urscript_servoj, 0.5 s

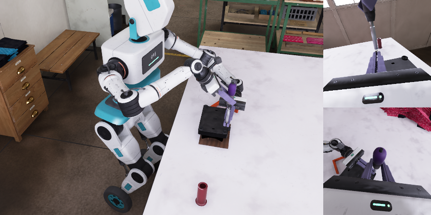R joints 101 40 -82 105 -101 64 -146, 578 -62 1055, 57 41 -71, 58 -81 0, 29. L joints 58 28 -66 73 -45 43 -79, 573 -55 909, 14 -97 -20, -99 -15 0, 4. Torso joints 298. Base. Camera 853 -1211 1883, -38 70 -61, 88 48 0
servoj([1.7647, 0.7055, -1.4394, 1.8264, -1.7678, 1.1103, -2.5517]) # right
rq_move(197) # right
servoj([1.0079, 0.4930, -1.1460, 1.2816, -0.7834, 0.7524, -1.3763]) # left
rq_move(248) # left
set_torso([0.298])
set_base([0.000, 0.000, 0.0000])

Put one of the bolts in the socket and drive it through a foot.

servoj([1.7672, 0.6897, -1.4594, 1.8572, -1.8432, 1.1348, -2.4235]) # right
rq_move(254) # right
servoj([1.0074, 0.4941, -1.1456, 1.2831, -0.7830, 0.7522, -1.3767]) # left
rq_move(254) # left
set_base([0.000, 0.000, 0.0002])
